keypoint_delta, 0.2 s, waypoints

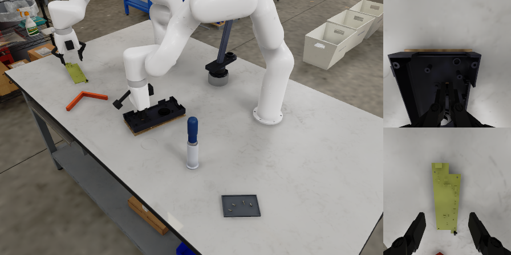R -594 733 1349, -4 100 7, 85 -1 53, 76. L -204 775 974, 0 100 2, -54 -1 84, 5. Camera 818, 0 66 75, 100 0 0

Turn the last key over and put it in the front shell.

R500500501500500498500500499 L501505500502499497497499505
